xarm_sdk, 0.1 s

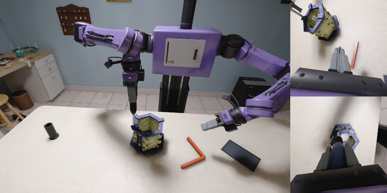R 433 -209 307, 0 2 -100, -100 -7 0, 34. L 421 107 169, -14 -69 -71, -46 68 -57, 2. Base. Camera 889 -95 620, -82 -12 -56, -15 99 1
right.set_servo_cartesian([433.3, -208.6, 307.1, 179.9, 1.1, -86.0])
right.set_gripper_position(307)
left.set_servo_cartesian([420.8, 107.3, 169.2, -141.4, -24.7, -164.1])
left.set_gripper_position(18)
base.move(0.0, 0.0, 0.0)

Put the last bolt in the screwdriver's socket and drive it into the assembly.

right.set_servo_cartesian([433.4, -208.7, 305.0, 180.0, 1.4, -85.9])
right.set_gripper_position(223)
left.set_servo_cartesian([417.7, 42.6, 180.3, -140.4, -42.8, -154.6])
left.set_gripper_position(31)
base.move(0.1, 0.0, 0.0)
